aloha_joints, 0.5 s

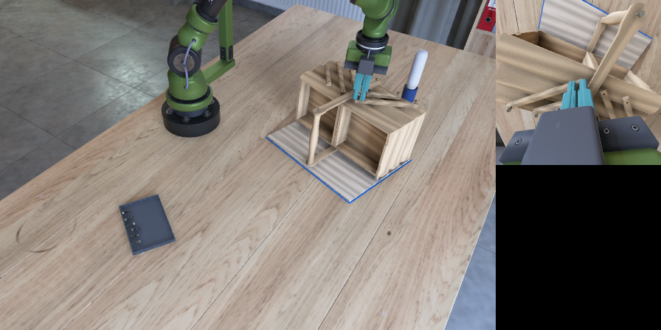R joints -38 28 -29 83 -11 86 55, 440 135 953, 0 0 -100, -96 -29 0, 6. Camera 708 -728 1533, -41 59 -69, 82 57 1
[-0.658, 0.484, -0.510, 1.457, -0.198, 1.499, 0.961, 0.06]

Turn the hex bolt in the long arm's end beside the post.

[-0.803, 0.533, -0.734, 1.463, -0.081, 1.522, 1.887, 0.00]
